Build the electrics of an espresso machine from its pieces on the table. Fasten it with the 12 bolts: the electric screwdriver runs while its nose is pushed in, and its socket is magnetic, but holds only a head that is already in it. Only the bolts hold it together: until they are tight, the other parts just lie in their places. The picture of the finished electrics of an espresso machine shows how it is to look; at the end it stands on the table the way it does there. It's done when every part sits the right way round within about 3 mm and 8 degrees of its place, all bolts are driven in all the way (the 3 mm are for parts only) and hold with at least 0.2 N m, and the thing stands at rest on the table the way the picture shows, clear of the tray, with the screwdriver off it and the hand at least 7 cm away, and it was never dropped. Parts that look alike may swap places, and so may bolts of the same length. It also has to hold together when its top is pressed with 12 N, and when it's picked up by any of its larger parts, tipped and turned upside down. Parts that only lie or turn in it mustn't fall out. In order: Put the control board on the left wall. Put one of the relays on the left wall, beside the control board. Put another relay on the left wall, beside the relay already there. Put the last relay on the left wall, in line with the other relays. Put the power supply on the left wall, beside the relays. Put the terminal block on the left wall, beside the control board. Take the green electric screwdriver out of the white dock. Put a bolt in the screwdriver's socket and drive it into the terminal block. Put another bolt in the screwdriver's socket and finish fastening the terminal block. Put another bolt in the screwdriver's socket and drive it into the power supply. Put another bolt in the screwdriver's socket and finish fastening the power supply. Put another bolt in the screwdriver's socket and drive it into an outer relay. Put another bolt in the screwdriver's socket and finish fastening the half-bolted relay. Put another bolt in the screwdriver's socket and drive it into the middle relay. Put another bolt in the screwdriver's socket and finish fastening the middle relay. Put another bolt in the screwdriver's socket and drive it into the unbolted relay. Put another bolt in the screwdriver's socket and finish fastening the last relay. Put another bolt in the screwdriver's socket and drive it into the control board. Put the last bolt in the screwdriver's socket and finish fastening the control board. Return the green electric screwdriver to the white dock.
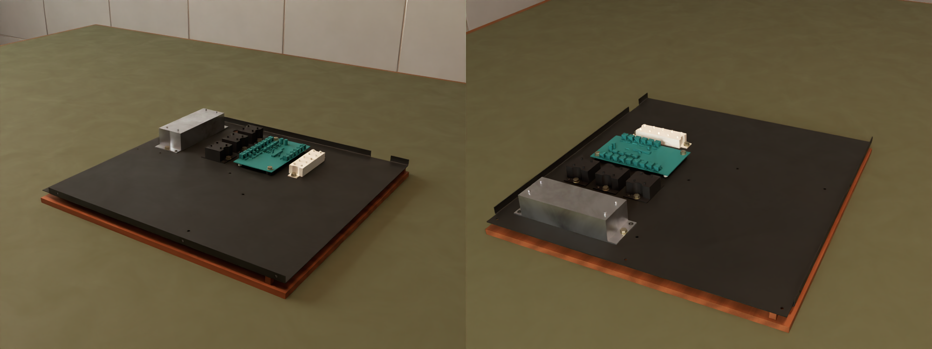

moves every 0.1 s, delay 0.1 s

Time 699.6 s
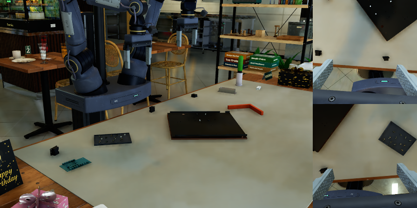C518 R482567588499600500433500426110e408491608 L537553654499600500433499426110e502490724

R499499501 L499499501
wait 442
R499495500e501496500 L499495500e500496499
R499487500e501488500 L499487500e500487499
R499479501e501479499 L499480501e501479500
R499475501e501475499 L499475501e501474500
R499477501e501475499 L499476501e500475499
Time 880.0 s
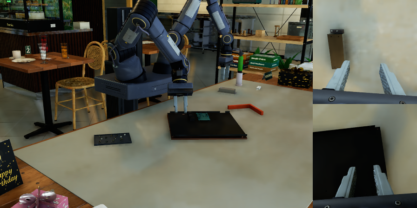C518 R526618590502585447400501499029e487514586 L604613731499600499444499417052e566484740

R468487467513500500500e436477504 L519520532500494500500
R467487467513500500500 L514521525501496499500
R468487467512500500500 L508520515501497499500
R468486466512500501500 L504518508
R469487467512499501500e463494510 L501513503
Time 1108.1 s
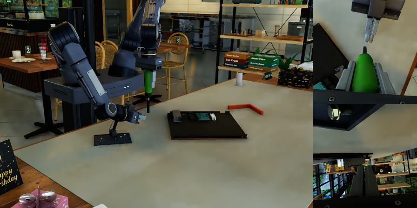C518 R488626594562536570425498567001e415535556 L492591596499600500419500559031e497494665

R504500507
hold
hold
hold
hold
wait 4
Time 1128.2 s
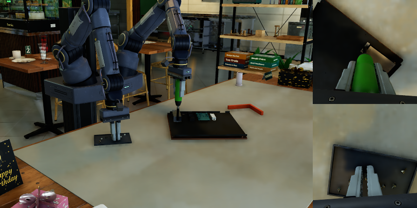C518 R460636558503600492411500455007e440505585 L525602604499600500445499583031e515503670

R500500501500500500500
hold
hold
hold
L499499500
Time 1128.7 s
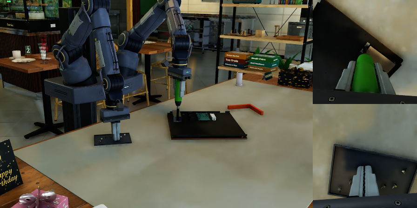C518 R460636558503600493411500454001e440505585 L525603604499600500445500583031e515503670

L499500500
L499501501
L499502501
L499503501
L500505501
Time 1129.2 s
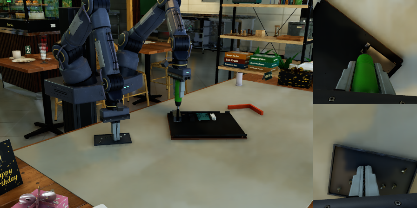C518 R460636558503600492411500454001e440505585 L525603604499600500445500583031e515503670

L500505501
L500505501
L499505501
hold
hold
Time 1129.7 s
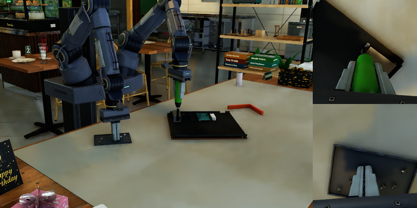C518 R460636558503600492411500454001e441505585 L525604603499600500444499583031e515504669

hold
hold
L499504501
hold
L499504501
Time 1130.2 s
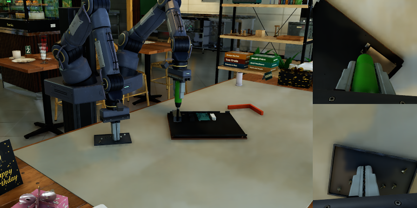C518 R460636558503600492411500454001e441505585 L525604603499600500444499583031e515504669

hold
L500504501
hold
hold
L499504501
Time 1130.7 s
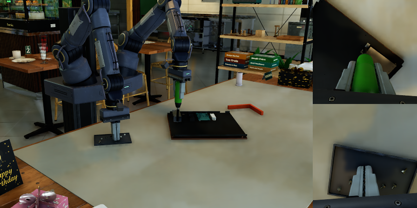C518 R460636558503600492411500454001e441505585 L525604603499600500444499583031e515504669

hold
hold
L500504501
hold
hold
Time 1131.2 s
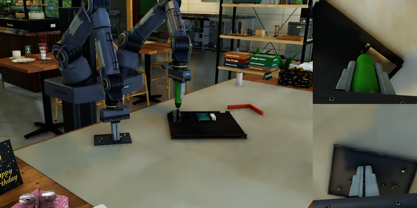C518 R460636558503600492411500454001e441505585 L525605603499600500445499583031e515504669

L499504501
hold
hold
hold
hold
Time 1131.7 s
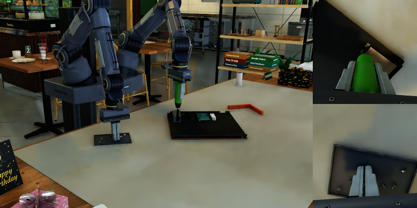C518 R460636558503600492411500454001e441505585 L525605603499600500444499583031e515504669

hold
hold
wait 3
R499499500
R499498500 L499502501
R500496500 L499499501
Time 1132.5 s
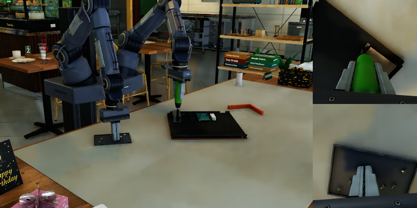C518 R460636558503600492411500454001e440505585 L525605603499600500444499583031e515504669

R500493501 L499496501
R499491501 L499493501
R499489501 L500487501
R500488501 L500480501
R500490501 L499479501
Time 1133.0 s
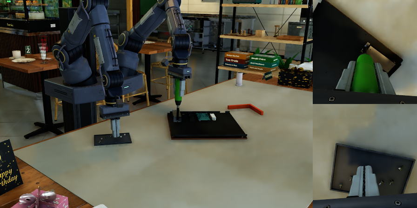C518 R460632558503600492411500454001e439502587 L525601603499600500444500583031e515503670

R500494501 L499482501
L500486500
L500491500
hold
hold
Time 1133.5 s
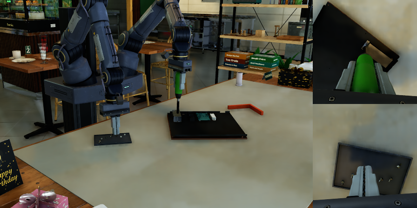C518 R460630558503600492411500454001e438500588 L525594603499600500445499583031e514500673

hold
hold
hold
hold
hold
hold
hold
hold
hold
hold
R499499500
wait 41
R500498502501501499500 L498498501500498500500
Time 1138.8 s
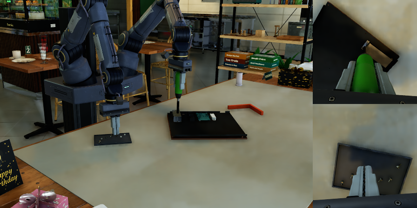C518 R460630558503600492411500454001e438500588 L525594603499600500445499583031e514500673

R502495505503503497500 L492496500500493500500
R505492509506507495500 L484494498500487500500
R509487514511512493500 L472491495500478500500
R513483519516516490500 L463489493500469500500
R515483522520518489500 L455487492500464500500
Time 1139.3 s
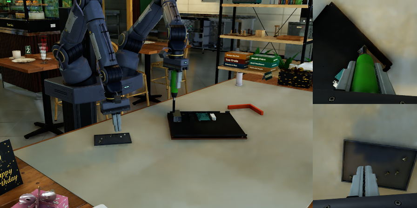C518 R463626562512599504406512468001e428497584 L516591602499600500425499566031e507496671

R517484524522520488500 L453487491500461500500
R518488524524520490500 L457491492500463500500
R518491524525520491500 L463495494500468500500
R517495524527519492500 L474501496500478500500
R517498524527518494500 L484505498500487500500
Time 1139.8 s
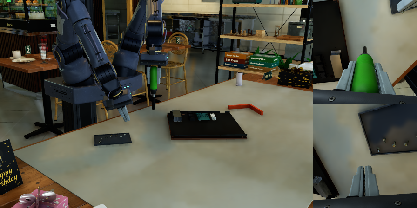C518 R472620573534588532406533509001e417500576 L496588597499600500401499512031e494491667

R517501524528516495500 L493507499500494500500
R517504524529515496500 L498506501
R517508524530514498500
R517512524530512499500
R516513523528510499500
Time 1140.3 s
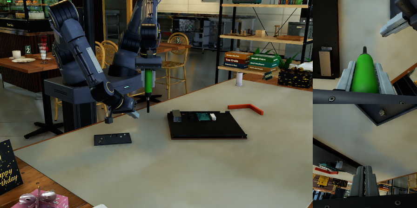C518 R481621585554560559418522552001e415516563 L491591596499600500400499499031e492492664

R515512522523508500500 L500498501
R513508519516505500500
R511504516509503500500
R508501511504501500500
R505499507
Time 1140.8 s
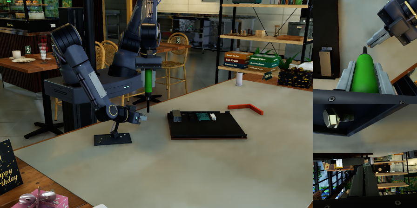C518 R489627596562535570425500567001e418536556 L491591596499600500400499500031e492492664

hold
R500499502
hold
hold
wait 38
L499500503
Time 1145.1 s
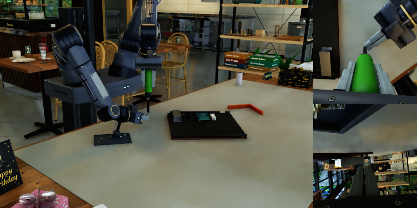C518 R490627597562535570425500566001e418536556 L491591596499600500400499500031e492492664

L497502504
L497502504
L497502503
L498502503
L499501502
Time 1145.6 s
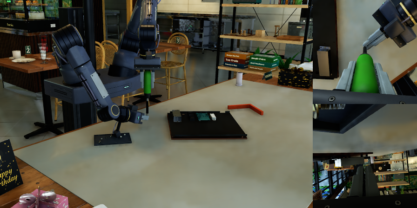C518 R490627597562535570425500566001e418536556 L490592597499600500400499500031e491492664

L500501502
hold
L500501501
L499501501500499500500
L500500502500496500500
